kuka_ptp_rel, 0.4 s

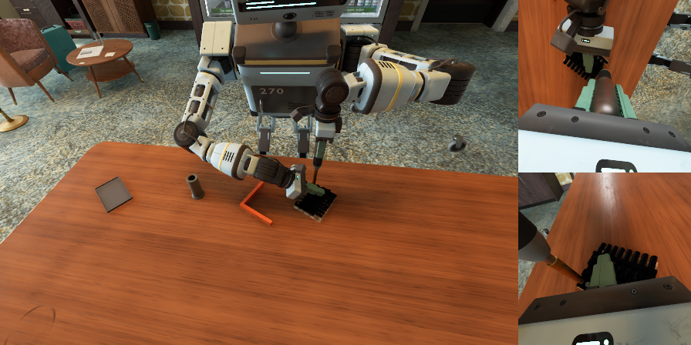R joints 90 18 -81 91 -87 34 -38, 477 137 42, -2 87 -49, 100 2 0, 0. L joints 130 35 -88 117 -79 93 -11, 428 119 195, 0 -1 -100, -100 5 0, 34. Torso joints 357. Base. Camera 997 17 717, -66 -11 -74, -10 99 -5

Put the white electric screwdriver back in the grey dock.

R: PTP_REL {A1 1.41, A2 1.74, A3 0.38, A4 2.78, A5 -0.36, A6 0.66, A7 2.22}
R: GRIP(0.1)
L: PTP_REL {A1 4.55, A2 -1.78, A3 1.67, A4 -3.12, A5 4.90, A6 2.47, A7 -0.55}
L: GRIP(0.0)
SET_torso({t1 -2.1})
